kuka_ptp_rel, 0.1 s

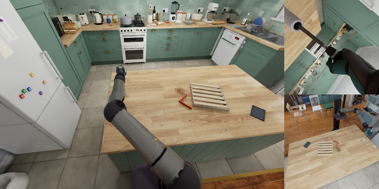R joints -40 77 -55 49 89 -7 -124, 884 175 264, 75 -65 -12, 63 76 -15, 0, tips 35 64 103, 20 38 67, 6 38 67, -9 33 62, -22 32 60. Torso joints 681. Base. Camera 24 145 809, 70 -9 -71, -13 -99 0

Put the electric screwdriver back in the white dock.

PTP_REL {A1 -0.10, A2 0.33, A3 -0.39, A4 0.06, A5 -1.04, A6 0.06, A7 1.55}
